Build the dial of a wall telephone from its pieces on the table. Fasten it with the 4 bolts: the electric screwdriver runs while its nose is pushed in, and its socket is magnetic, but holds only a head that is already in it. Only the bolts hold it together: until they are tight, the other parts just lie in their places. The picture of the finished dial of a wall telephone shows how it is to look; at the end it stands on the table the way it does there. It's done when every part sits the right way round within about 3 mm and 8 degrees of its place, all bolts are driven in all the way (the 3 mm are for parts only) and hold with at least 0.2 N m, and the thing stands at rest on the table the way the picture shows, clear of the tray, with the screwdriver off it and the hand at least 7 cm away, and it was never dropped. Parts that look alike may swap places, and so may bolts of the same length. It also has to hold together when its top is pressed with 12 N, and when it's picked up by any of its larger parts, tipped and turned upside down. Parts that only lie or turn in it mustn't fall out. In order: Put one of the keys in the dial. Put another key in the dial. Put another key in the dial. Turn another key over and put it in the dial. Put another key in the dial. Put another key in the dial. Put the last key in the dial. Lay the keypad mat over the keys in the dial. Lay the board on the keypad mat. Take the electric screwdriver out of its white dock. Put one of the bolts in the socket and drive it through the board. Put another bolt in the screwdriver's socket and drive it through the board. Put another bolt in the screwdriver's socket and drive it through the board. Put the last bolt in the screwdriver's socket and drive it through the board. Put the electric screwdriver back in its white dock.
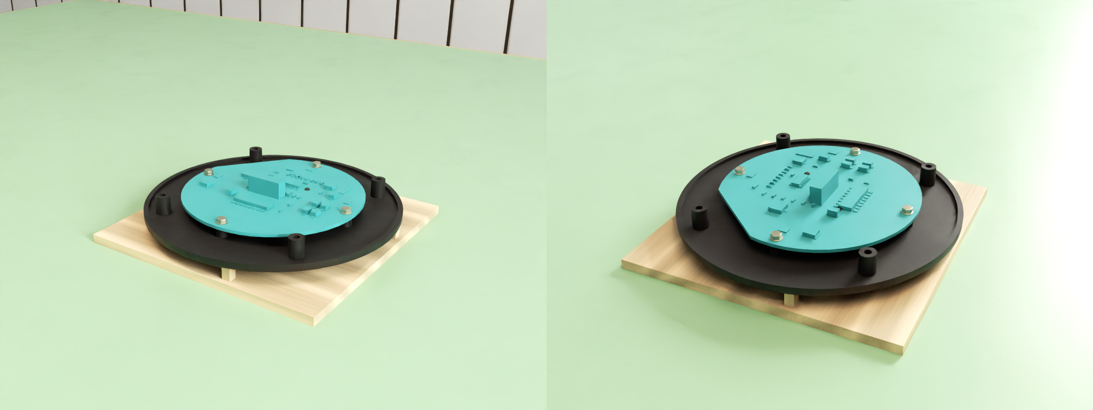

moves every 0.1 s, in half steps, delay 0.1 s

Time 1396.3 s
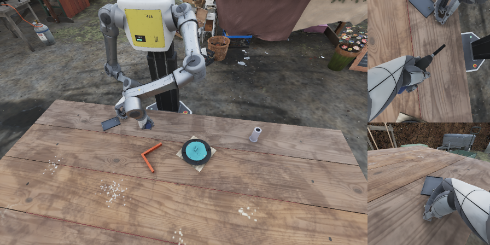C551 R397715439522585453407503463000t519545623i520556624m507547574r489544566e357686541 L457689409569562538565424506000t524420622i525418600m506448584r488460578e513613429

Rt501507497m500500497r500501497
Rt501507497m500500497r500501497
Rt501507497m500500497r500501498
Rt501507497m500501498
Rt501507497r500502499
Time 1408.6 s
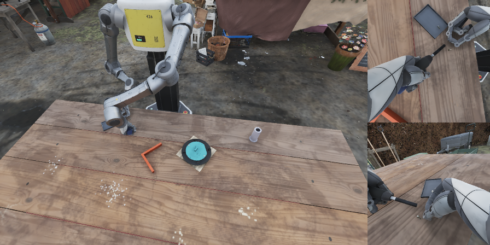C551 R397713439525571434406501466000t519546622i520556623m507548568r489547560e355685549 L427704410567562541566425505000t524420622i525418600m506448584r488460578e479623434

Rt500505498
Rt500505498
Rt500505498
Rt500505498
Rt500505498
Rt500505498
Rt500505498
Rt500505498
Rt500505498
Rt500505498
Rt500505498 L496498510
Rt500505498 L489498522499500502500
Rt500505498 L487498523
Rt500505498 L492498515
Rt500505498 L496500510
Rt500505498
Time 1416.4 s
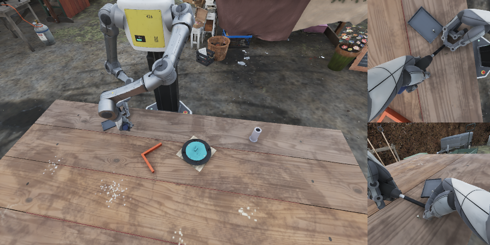C551 R397713439525571434406501466000t519547622i520556624m507547572r489545564e355685549 L422701414573561532562422508000t525420622i525418600m506448583r488461578e475621434

Rt500502499m500500504r500499503
Rt500503499i501496498
Rm500500501r500500501
Rm500500499r500500499
Rm500500499r500500499
Rt500502499
Ri500497499m500500501
Rr500500501 L503496500
L503494497
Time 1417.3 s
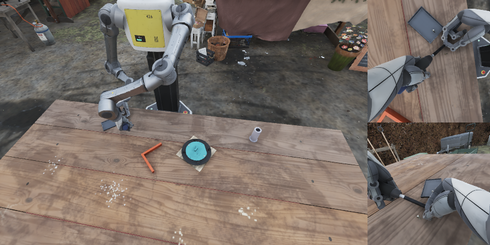C551 R397713439525571434406501466000t519546622i520556624m507547575r489544567e355685549 L422701414573561532562422508000t525420622i526418600m506448583r488461578e475621434

L507494492500498503500
L512498489503496505500
L518500486506494508500
L521500482509494508500
L519500482508496507500
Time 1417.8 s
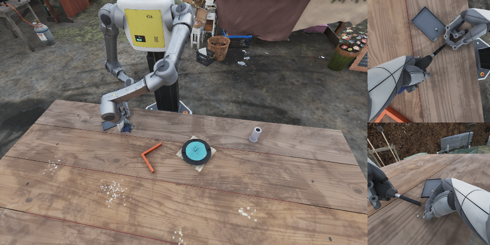C551 R397713439525571434406501466000t519546622i520556624m507547576r489544568e355685549 L424701411570562536564424508000t525420622i526418600m506448583r488461578e477621434

hold
L503498500
hold
hold
hold
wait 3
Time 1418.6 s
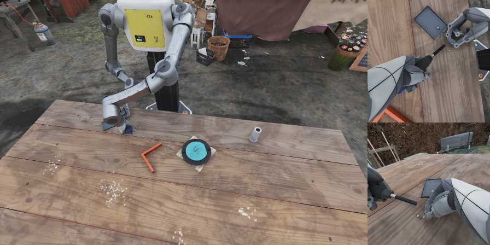C551 R397713439525571434406501466000t519546622i520556624m507547576r489544568e355685549 L426701409568562539565424506000t525420622i526418600m506448583r488461578e478622434

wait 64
L503496503
R499484504500498500500t500500499i500500499m500500502r500500501e490496494 L506484502
R495468506502496501500t499495500i499505499r500500503 L513470501
R490458505509490505500t498491500i499508499m500500502r500499504 L533460499
R488460505516482509500i499508500m499500502 L555458501e565472480
R489466506521474513500m499500502 L575462499
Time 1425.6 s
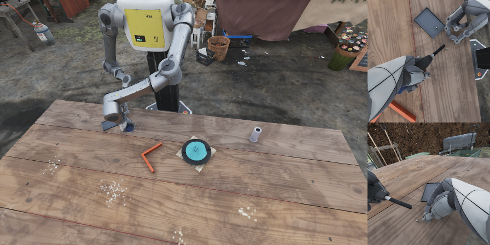C551 R395707440526575439408501461000t518540622i519562623m507547578r489543571e353684548 L430696409568562538565425506000t525420622i526418600m506448583r488461578e483619432

R489474506521474516500m500500502 L586470499
R489478506521474516500e454482462 L589480499
R490480505521474516500 L585486500
R489484504520474517500 L568490498
R489486504518474519500 L548492500
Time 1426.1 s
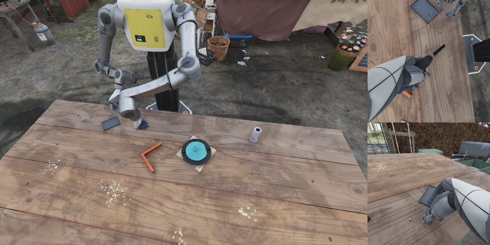C551 R392702442527588461420498440003t517537622i519565624m507547580r489543572e341679541 L452690409568563538566425507000t525420622i526418600m506448583r488461578e506614429

R488490505517474517500 L526494501
R489492506515476516500e464474463
R490498505512480513500 L502498501
R495502503509486511500
R497504503
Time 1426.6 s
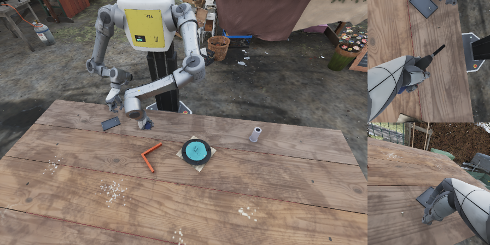C551 R389701443520595478435497424003t517537622i519565624m507547580r489543572e332673533 L456690408568562538565424506000t525420622i526418600m506448583r488461578e512614429

R500500503
L500496503
hold
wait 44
R504500501
R513506498
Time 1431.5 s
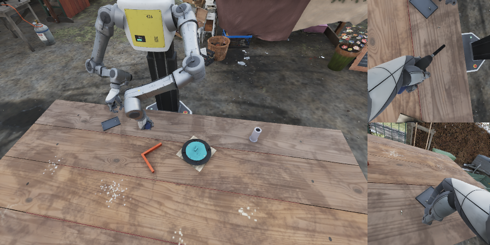C551 R388701444519596480436497423003t517537622i519565624m507547580r489543572e331673532 L456690408568562539565424506000t525420622i526418600m506448583r488461578e512614429

R524512494498502499500
R535518491497506497500
R536520489495512493500
R536522489494518489500
R534522492491522486500e547524504
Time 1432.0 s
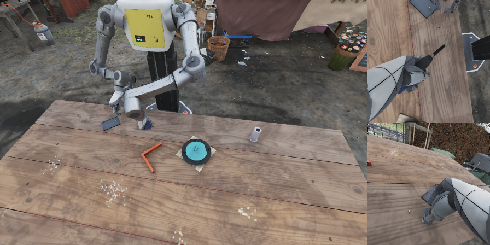C551 R395705441521595477432497426003t517537622i519565624m507547580r489543572e338677530 L456690408568562538565424506000t525420622i526418600m506448583r488461578e512614429

R529520494489526485500
R524518497488528484500
R521518497486528485500
R520518499486526488500
R518518497489520491500
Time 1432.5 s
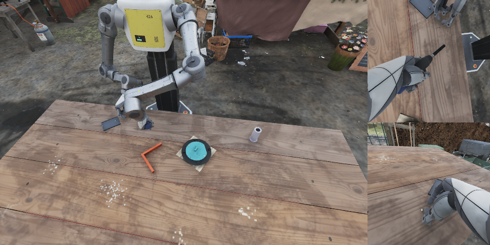C551 R402711439526589463417501444003t517537622i519565624m507547580r489543572e351683535 L456690408568562539565424506000t525420622i526418600m506448583r488461578e512614429

R514518499492514493500
R506514500e507502501
R502508501
R499502502
hold
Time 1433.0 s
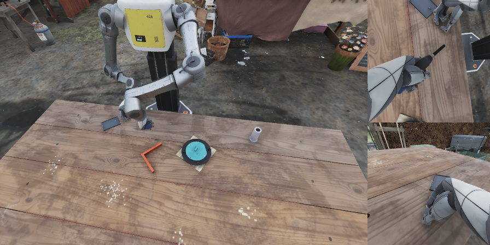C551 R405715438526585455412502453003t517537622i519565624m507547580r489543572e357685537 L456690408568562539565424506000t525420622i526418600m506448583r488461578e512614429

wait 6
Ri500499501
hold
hold
hold
hold
hold
Ri499500500
hold
hold
hold
hold
hold
Rt500503500i500496500
Rt501504500i501495500
Rt501504500i501495500
Rt501505500i501495500
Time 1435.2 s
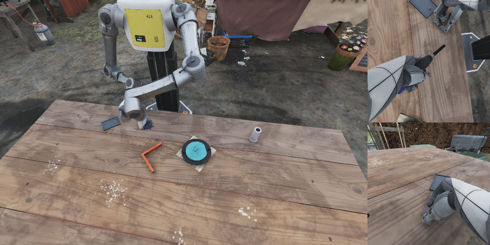C551 R405715438526586455412502453000t518539622i519562624m507547580r489543572e356685537 L456690408568562539565424506000t525420622i526418600m506448583r488461578e512614429

R502500501t501504500i501495499
Rt501504500
Rt500502499r500500499
Rt500505498i500495497m500500497r500500497
Rt501506498i501494497
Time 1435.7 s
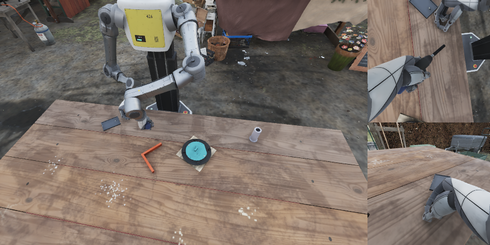C551 R405715438526586455412502453000t518543623i520558624m507547580r489543571e357685537 L456690408568562539565424506000t525420622i526418600m506448583r488461578e512614429

Rm500500496r500500497
Rt500506498i501494497m500500497r500500497
Rt500505498m500500497r500500497
Rm500500497r500500497
Rt500505498m500500497r500501497
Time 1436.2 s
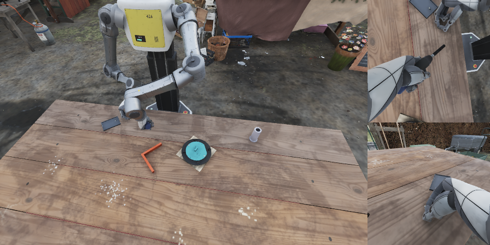C551 R405715438526586455412502453000t518543622i519558624m507547575r489543566e357685537 L456690408568562539565424506000t525420622i526418600m506448583r488461578e512614429

Rt500505498m500500497r500501497
Rt500505498m500500497r500501497
Rt500505498m500500497
Rt500505498m500501497r500501498
Rt500505498
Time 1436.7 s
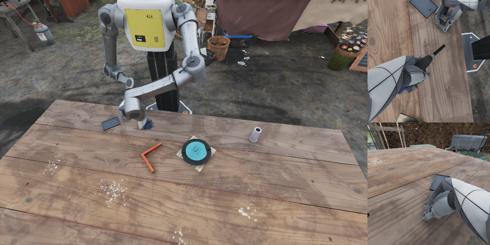C551 R405715438526586455412502453000t519544622i520556623m507547570r489544562e357685537 L456690408568562539565424506000t525420622i526418600m506448583r488461578e512614429

Rt500505498r500502499
Rt500505498m500501499
Rt500505498
Rt500505498
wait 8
R500496503
R500492503
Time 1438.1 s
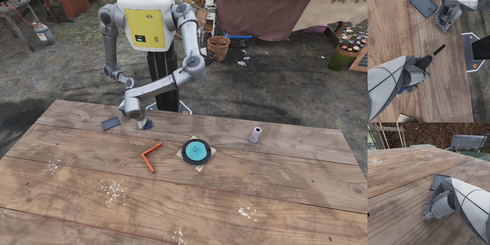C551 R405715438526586455412502453000t519544622i520556623m507549568r489546561e357685537 L456690408568562539565424506000t525420622i526418600m506448583r488461578e512614429

R499486502
R499480502
R502480501
R502482501
R502486501i501496498
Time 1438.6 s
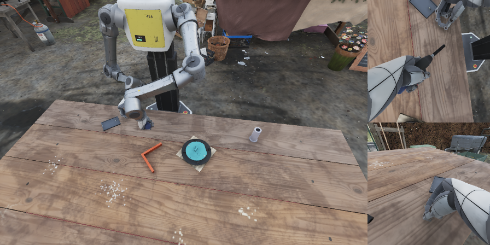C551 R405711438526586455412503453000t519544622i520556623m507549568r489546561e357685536 L456690408568562539565424506000t525420622i526418600m506448583r488461578e512614429

R500490503
hold
hold
hold
hold
hold
hold
hold
hold
hold
hold
hold
Rt501505498
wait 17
Ri500496499
hold
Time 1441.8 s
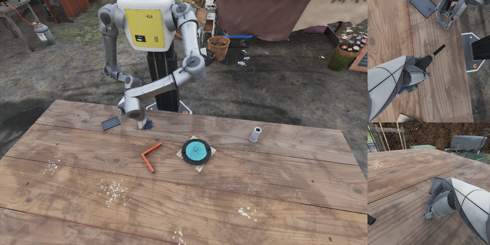C551 R405710438526586455412502453000t519544622i520556623m507549568r489546561e357685536 L456690408568562539565424506000t525420622i526418600m506448583r488461578e512614429

R499498502498500499500 L499496502
R492498503494504498500t501506497 L495480503e493486496
R483500507488508495500e485496517 L485464505
R475504507480512493500 L455466506
R468512509474516490500 L424484508500498503500
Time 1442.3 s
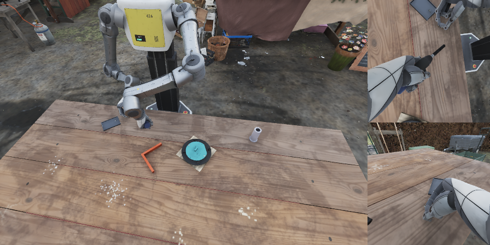C551 R403710438526583451410502456000t519544622i520556624m507549568r489546561e356685538 L455686409568562538565424506000t525420622i526418600m506448583r488461578e511611428

R469516508475516492500 L408510507
R478520507481510494500 L408538507
R490514505489506498500 L418558505500498503500
R497506503496502499500 L432566504
R503500503498500499500 L458562503e431532521
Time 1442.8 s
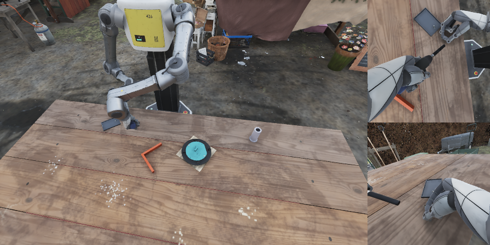C551 R397713439525572435406501465000t519544622i520556624m507549568r489546561e354685547 L435690410567562540566425506000t525420622i526418600m506448583r488461578e490617430

L479550503
L493530502
hold
hold
hold
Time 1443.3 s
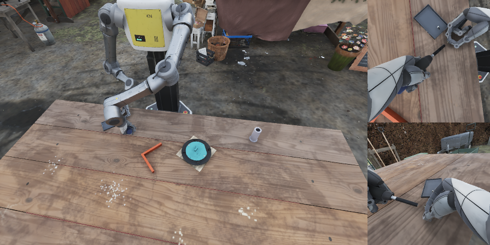C551 R397714439525571434406501465000t519544622i520556624m507549568r489546561e354684548 L427703410567562541566425506000t525420622i526418600m506448583r488461578e479622434

hold
hold
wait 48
L500498506
L494504513503500503500
L488508519
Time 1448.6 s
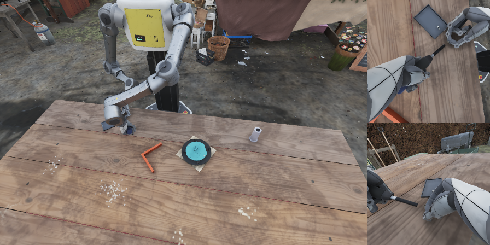C551 R397714439525571434406501465000t519544622i520556624m507549568r489546561e354684548 L427703410567563540566425507000t525420622i526418600m506448583r488461578e480622434

L491504516503502503500
L495500512
L499500507
L500500506
L500498506
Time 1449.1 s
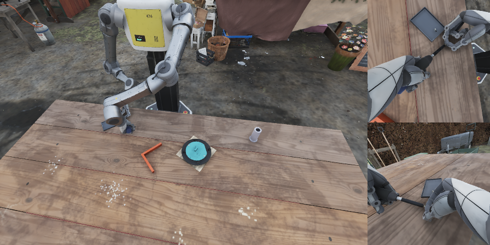C551 R397714439525571434406501465000t519544622i520556624m507549568r489546561e354684548 L424705413566562541567426504000t525420622i526418600m506448583r488461578e478624435

hold
hold
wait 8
Rt502507497i501496498
Rt502509495i501493496
Rt502510495
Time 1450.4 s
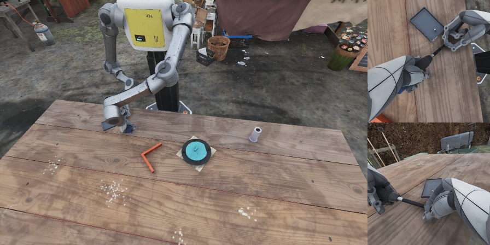C551 R397714439525571434406501465000t519544622i520556624m507549568r489546561e354684548 L424705414566562541567426504000t525420622i526418600m506448583r488461578e478624435

Rt502511495i501492496
hold
hold
hold
hold
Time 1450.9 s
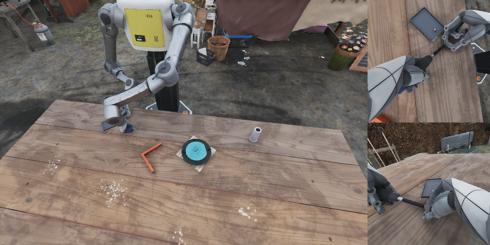C551 R397714439525571434406501465000t519544622i520556623m507549568r489546561e354684548 L424705414566562541567426504000t525420622i526418600m506448583r488461578e478624435

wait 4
L499496504497500500500
L498496506
L495494509497502497500
L492494512495504496500
R502496501 L491494513494504498500
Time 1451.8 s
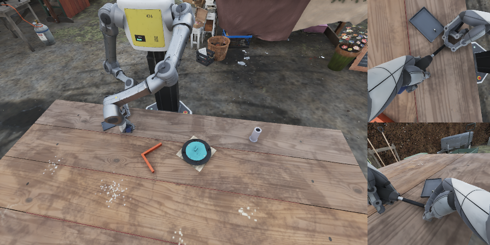C551 R397714439525571434406501465000t519544622i520556623m507549568r489546561e354684548 L424704414568562540566425505000t525420622i526418600m506448583r488461578e478624435

L491494513494504498500i499505497
L494496510495504496500
L496496507497504497500
R504496495 L502494501
R504494495 L505492497
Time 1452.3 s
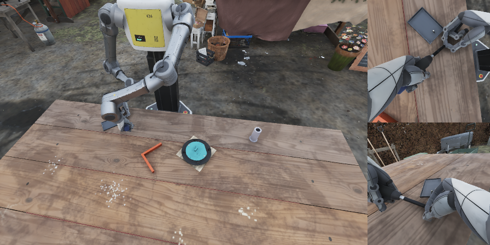C551 R396714439525571434406501465000t519544622i520556623m507549568r489546561e353684548 L422703415570562536564423507000t525420622i525418599m506448583r488461577e477623435

L505490494498504499500r499499494
L504488493497504497500
L501488496494504498500
L500490497494502498500
L499492502
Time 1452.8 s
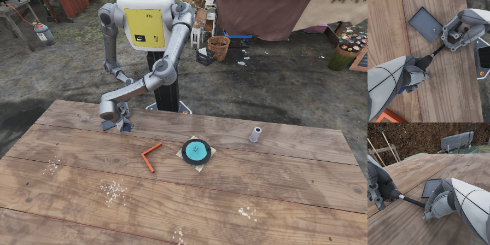C551 R397713438525571434406501465000t519544622i520555623m507549567r489546561e354684548 L422702414572561533563422507000t525419622i525418599m506448583r488461578e476622434

L499496507
L498500511
L499502510
L498504511
L497504513
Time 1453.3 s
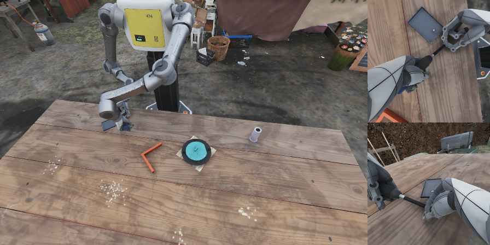C551 R396714439525571434406501465000t519544622i520555623m507549567r489546561e354684548 L422702415572561533562422508000t525419622i525418599m506448583r488461577e476622434

L497502513
hold
L502498504
L504496498
L505494497
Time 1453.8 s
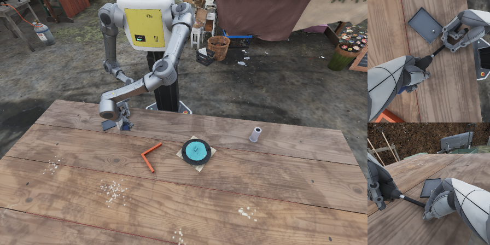C551 R396714439525571434406501465000t519544622i520556623m507549567r489546561e353684548 L422702415572561534562422508000t525419622i525418599m506448583r488461577e476622434

L505494497
hold
L503496500500502500500
hold
hold
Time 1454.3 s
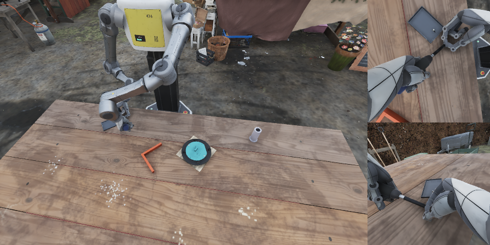C551 R397714439525571434406501465000t519544623i520555623m507549567r489546561e354684548 L422701414572561533562422507000t525419622i525418599m506448583r488461577e476622434

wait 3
Ri501493497
Rt502510495i501494497
Rt502509496i501496498
Rt502508497i500497499
Rt502507497i500498499
Rt501506497m500500501
Rt501505497m500499502r500499501
Rm500499503r500499502
Rt501504498
Ri500498500m499500502r500500502
Rm499500502
Ri500499500r500499502
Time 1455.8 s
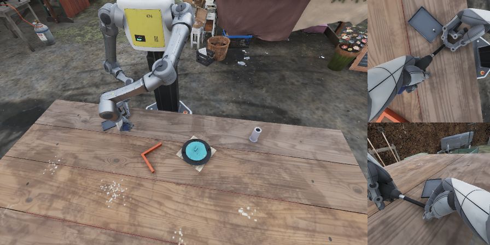C551 R396714439525571434406501465000t519544623i520555624m507548571r489546563e354684548 L422701414572561533562422507000t525419622i525418599m506448583r488461577e475622434

Rm500500502
L502496501
L503494497
Rt501504498 L505494494500500503500
Rm500500501 L512498489503498505500
Ri501497498 L518502486508496507500
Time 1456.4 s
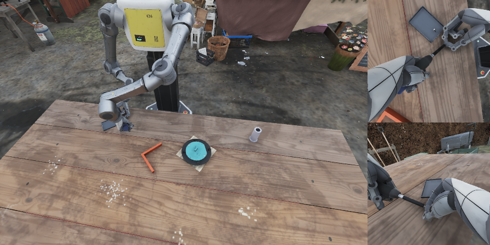C551 R396714439525571434406501465000t519545622i520556624m507547573r489545565e354684548 L422701413572561533562422507000t525419622i525418599m506448583r488461577e475621434

Rr500500501 L521502482509494508500
Rt500502500 L517500483506494508500
Ri500497499 L511496491
L504496498500500503500
Rt500502499
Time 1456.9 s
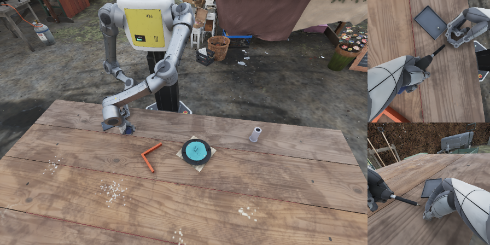C551 R396714439525571434406501465000t519546622i520556623m507547573r489545565e354684548 L426702409568562540566425506000t525419622i525418599m506448583r488461577e478622434

Rt500502499
Rm500500501
hold
hold
hold
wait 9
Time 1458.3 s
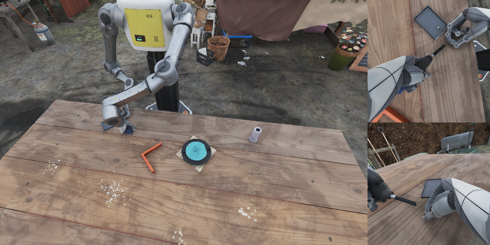C551 R396714439525571434406501465000t519546622i520555624m507547574r489545565e354684548 L426702409568562539566425505000t525419622i525418599m506448583r488461577e478622434

hold
hold
hold
hold
hold
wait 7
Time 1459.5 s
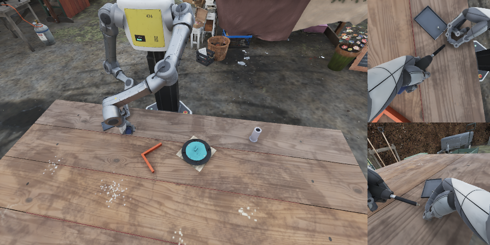C551 R396714439525571434406501465000t519546622i520555624m507547574r489545565e354684548 L426702409568562539566425505000t525419622i525418599m506448583r488461577e478622434

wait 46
L504488501
L513470498497502500500
R500490503 L524452484493506499500e527466481
R496470502t500498500i500502500m500500502r500499502 L542442465486510498500
R483452501503496503500t499493500i499507500m500499504r500499505e477494487 L556440451481512497500
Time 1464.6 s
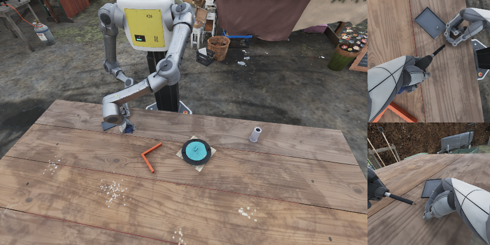C551 R396713439525571434406501465000t519546622i520555624m507547574r489545565e354684548 L428697408569563536565425506000t525419622i525418599m506448583r488461577e482619432

R460440500510488506500t499491500i499509500m500499504r500499506 L566442446477514496500
R442442499518480510500m500499503r500500504 L570450444477516496500
R438454498521476513500m500500502e416460474 L570458447477516496500
R438468498522474514500m500501502 L573464450477516496500
R440478498522472517500 L573468453477516496500e556466494
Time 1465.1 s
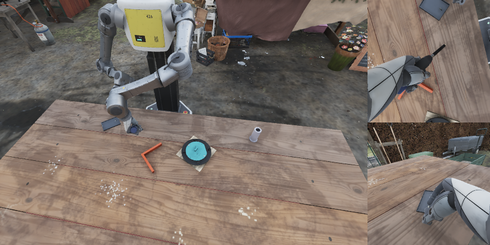C551 R385701439528579446411500454002t517537622i519564624m507546579r489544571e340679545 L445684392575565514564424512000t525419622i525418599m506448583r488461577e497608427

R443486498521472518500 L575470451477516496500
R447492496520472520500e424442471 L573470450477514496500
R448496499518474519500 L576474450477514496500
R448500499518474519500 L578476451477514496500
R452506500514476518500 L579478455480514496500
